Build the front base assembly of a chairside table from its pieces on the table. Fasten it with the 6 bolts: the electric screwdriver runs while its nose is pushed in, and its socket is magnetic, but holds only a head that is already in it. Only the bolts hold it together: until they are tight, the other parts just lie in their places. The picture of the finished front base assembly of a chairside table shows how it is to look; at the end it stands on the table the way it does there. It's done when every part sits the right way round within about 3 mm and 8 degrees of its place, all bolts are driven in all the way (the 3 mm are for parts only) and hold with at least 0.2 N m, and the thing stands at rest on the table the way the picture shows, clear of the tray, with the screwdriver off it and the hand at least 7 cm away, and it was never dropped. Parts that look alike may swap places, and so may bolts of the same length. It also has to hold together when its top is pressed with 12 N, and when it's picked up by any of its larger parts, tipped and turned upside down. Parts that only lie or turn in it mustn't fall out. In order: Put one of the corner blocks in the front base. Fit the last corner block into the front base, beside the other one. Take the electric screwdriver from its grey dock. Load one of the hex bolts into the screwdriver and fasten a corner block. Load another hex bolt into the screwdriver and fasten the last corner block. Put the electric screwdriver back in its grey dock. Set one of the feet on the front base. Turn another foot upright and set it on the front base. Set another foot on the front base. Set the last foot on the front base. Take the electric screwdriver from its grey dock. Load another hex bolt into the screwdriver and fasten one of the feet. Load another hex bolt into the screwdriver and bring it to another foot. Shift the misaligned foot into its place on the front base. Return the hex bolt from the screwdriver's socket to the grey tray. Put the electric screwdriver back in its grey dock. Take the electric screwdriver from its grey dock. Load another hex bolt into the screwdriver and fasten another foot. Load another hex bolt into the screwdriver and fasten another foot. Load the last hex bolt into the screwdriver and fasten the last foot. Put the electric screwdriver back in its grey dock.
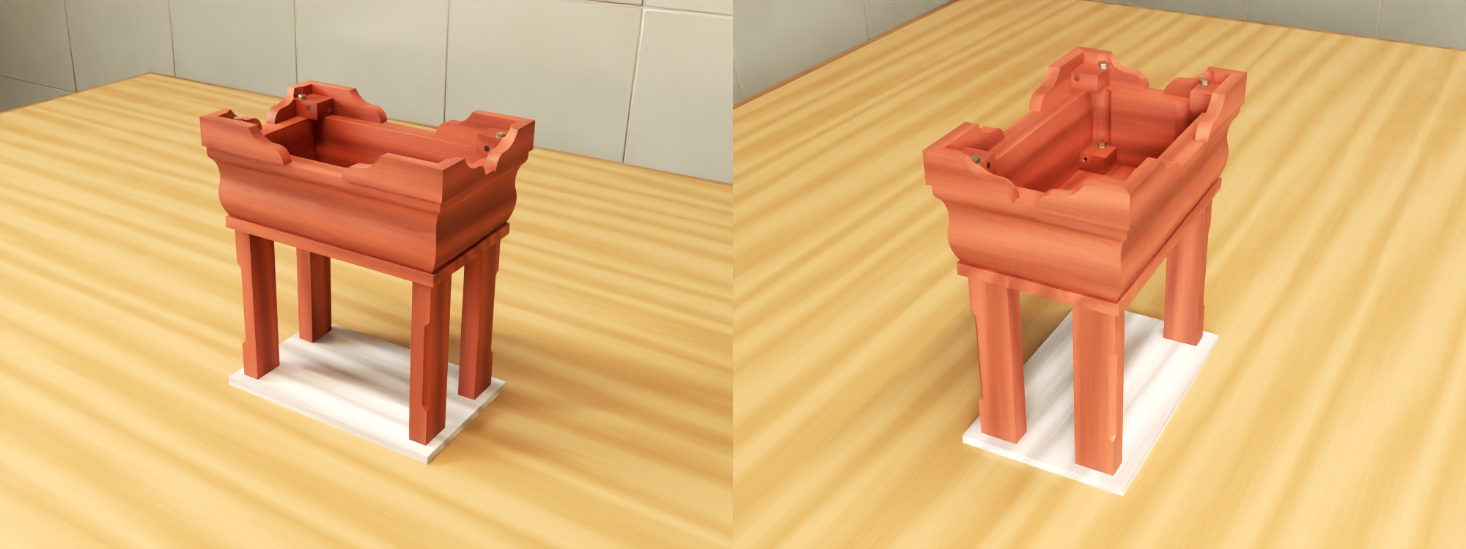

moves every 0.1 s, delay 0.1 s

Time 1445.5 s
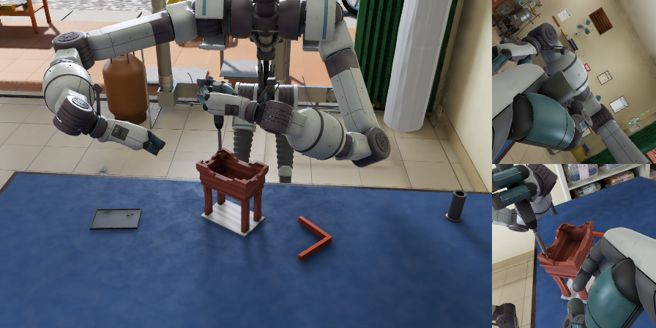C533 R428695574534570563585506448002t524542633i527575635m509554593e354655658 L466659601448493585585504553000t547420626i530448580m507450580e603725617

L500497500
L500497500
L501497501
L501497500t497491494
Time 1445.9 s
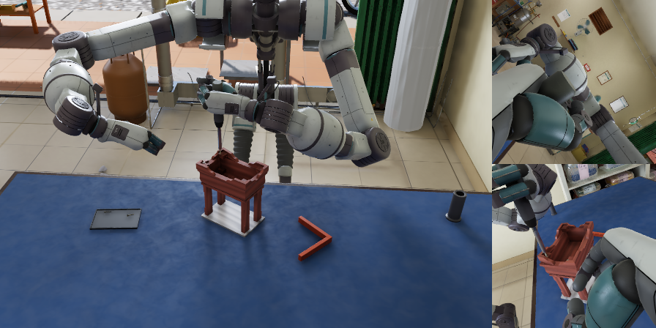C533 R428695574534570563585506448002t524542633i527575635m509554593e354655658 L466658600448493585585504553000t547420626i530448580m508450580e602724617

L500497500m500498496
L500496500
L500496500
L500494500t496491493
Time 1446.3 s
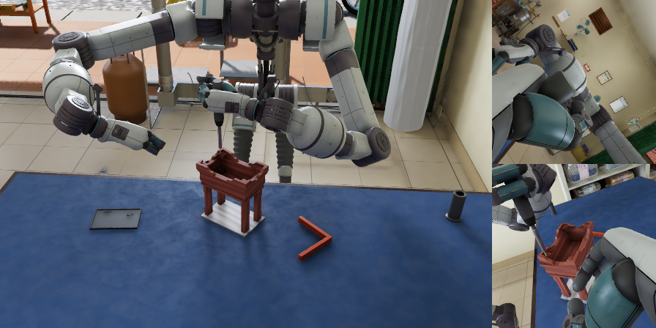C533 R428695574534570563585506448002t524542633i527575635m509554593e354655658 L466657600448493585585504553000t548420626i530448580m508450581e602724616

L500493500
L500491500
hold
L500497500
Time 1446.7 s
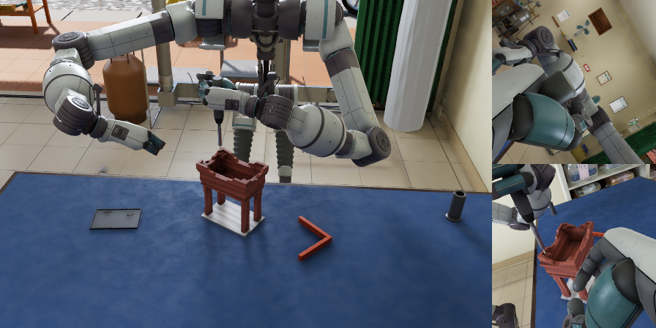C533 R428695574534570563585506448002t524542633i527575635m509554593e354655658 L466654600448493585585504553000t548420626i530448580m508450581e602722615

hold
L500499500
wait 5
Lm499498495
hold
hold
hold
hold
Lm500498495
hold
hold
Lm501499496
hold
hold
hold
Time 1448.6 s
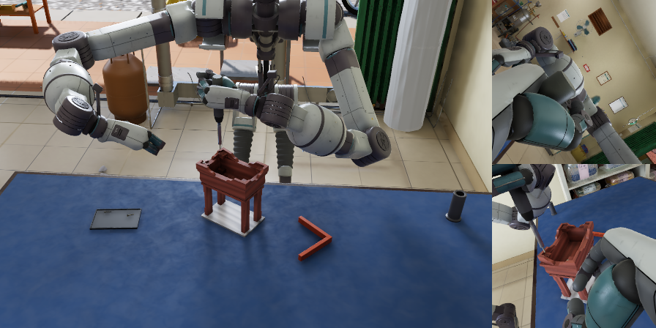C533 R428695574534570563585506448002t524542633i527575635m509554593e354655658 L466654600448493585585504553000t548420626i530448580m507450580e602722615

hold
hold
hold
hold
Lm500498495
hold
hold
Li501497489
hold
hold
hold
hold
Lm499499495
hold
hold
hold
Lm500498496
hold
hold
hold
hold
Lm501498496
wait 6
Lt495492493m500499495
hold
hold
hold
Li501496490
Lm499498496
hold
Lt496492494
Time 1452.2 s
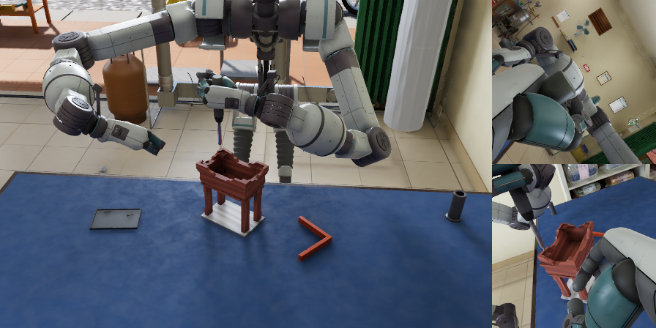C533 R428695574534570563585506448002t524542633i527575635m509554593e354655658 L466654600448493585585504553000t547420626i530448580m507450581e602722615

hold
Lm500498496
hold
hold
Lt496491495
Lm501498496
hold
hold
hold
Lm500499495
Lt496491493
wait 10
Lm499498496
hold
Lt496491493
hold
L502495500
L507485498m500498496
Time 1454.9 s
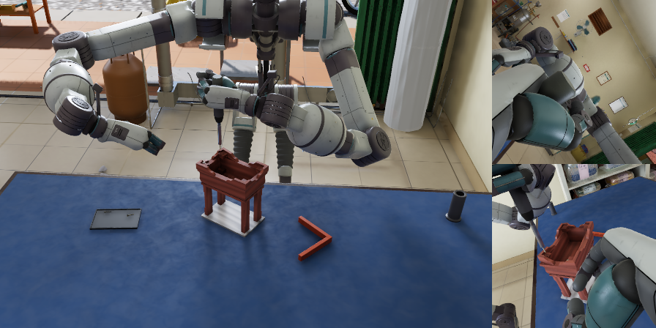C533 R428695574534570563585506448002t524542633i527575635m509554593e354655658 L466654600448493585585504553000t547420626i530448580m507450581e602722615

L517482493499499499500
L531490487499498499500
L540501483499497500500m501499496e531496511
L544506482499497500500
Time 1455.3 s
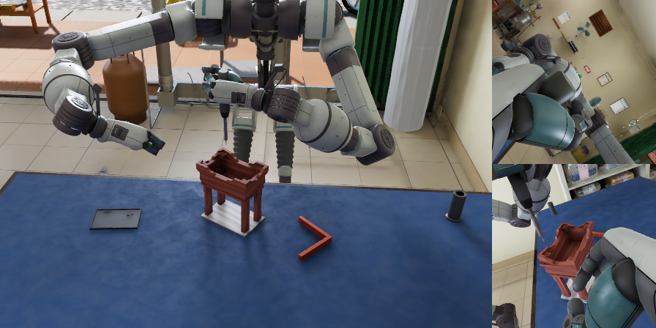C533 R428695574534570563585505448002t524542633i527575635m509554593e354655658 L475649596446494584584504554000t547420626i530448580m507450581e610720616

L543509483499496500500
L542510484499496500500
L542511484499496500500
L542510482499496500500
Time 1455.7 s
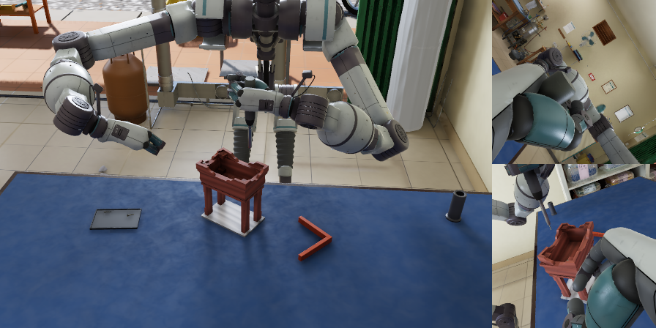C533 R428695574534570563585506448002t524542633i527575635m509554593e354655658 L492653589441494580580504560000t547420626i530448580m508450581e622720624

L543511481499496499500
L543512482499496499500
L542512483499496500500m500499495e524496519
L541511484498496500500
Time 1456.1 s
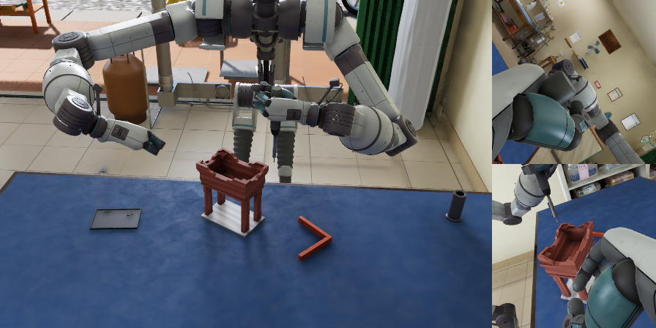C533 R428695574534570563585505448002t524542633i527575635m509554593e354655658 L509658581435494576576504565000t547420626i530448580m508450581e632720633

L541510483498495499500t497491493
L542510482499495499500
L542510481499495499500i502497490m499498496
L540511483499496500500
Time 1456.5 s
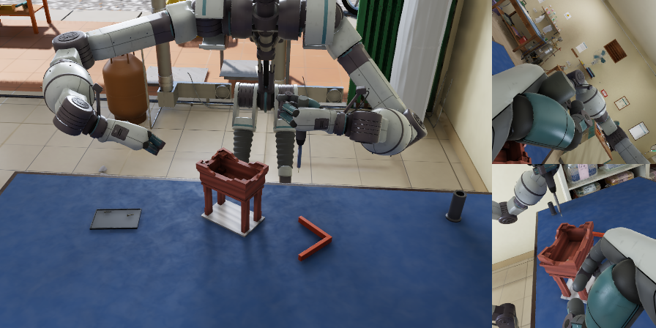C533 R428695574534570563585505448002t524542633i527575635m509554593e354655658 L526662574430495571571505570000t548420625i530448580m508450580e641719640

L539512483499496500500
L538515484498496499500
L538518484498495499500e513496513
L536526485499496499500i501496490m500498496
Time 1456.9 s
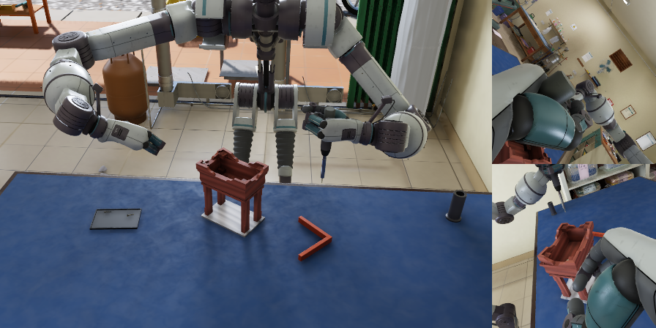C533 R428695574534570563585506448002t524542633i527575635m509554593e354655658 L542667567425496566566506575000t548420625i530448580m507450580e646718646

L532532486499496499500
L526537489499496499500
L522539492499496499500t496492493
L518541494499497499500
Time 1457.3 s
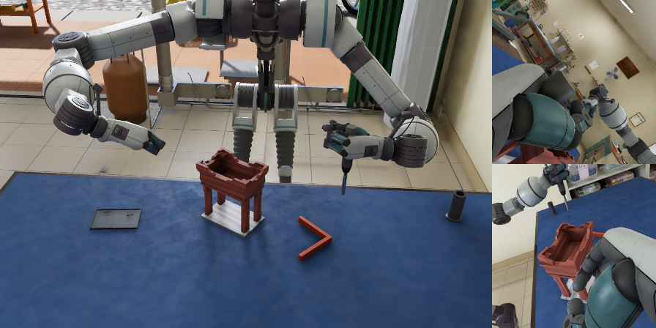C533 R428695574534570563585506448002t524542633i527575635m509554593e354655658 L554681561421497561561506579000t548420625i530448580m507450580e647721653

L515540495499498499500e498506510
L510537496499499499500t496492494
L507532497499499499500i501496490
L503526499m501498496
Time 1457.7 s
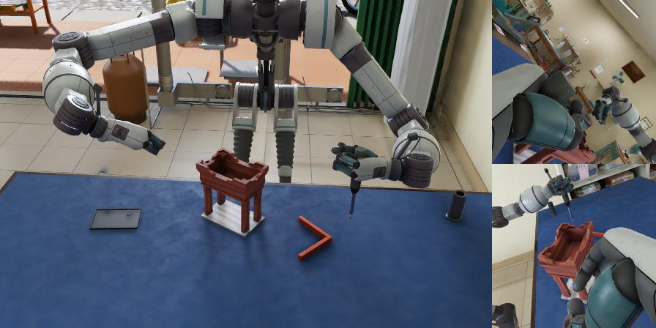C533 R428695574534570563585506448002t524542633i527575635m509554593e354655658 L560697559419497559558507581000t548420625i530448580m507450580e645724657

L501518500
L499509501t496492495
hold
Li500496490
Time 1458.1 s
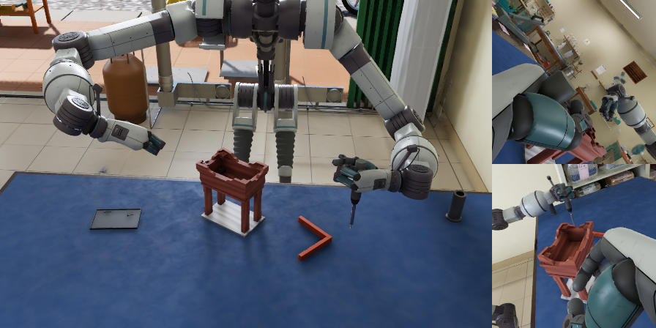C533 R428695574534570563585506448002t524542633i527575635m509554593e354655658 L560703559419497558558507581000t548420625i530448580m508450581e644726658

hold
Lm500499496
hold
Lm499499496
Li501497490
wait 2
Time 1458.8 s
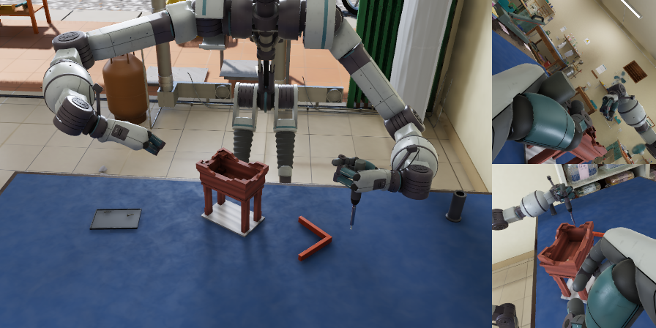C533 R428695574534570563585506448002t524542633i527575635m509554593e354655658 L560703559419497558558507581000t547420626i530448580m508450580e644725657

hold
hold
Lm500499496
hold
Lm501499496
hold
Li501497490
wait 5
Lt496492495m500499496
hold
hold
hold
Li502496490
hold
Lm499498496
Lt496491494
Li501496490
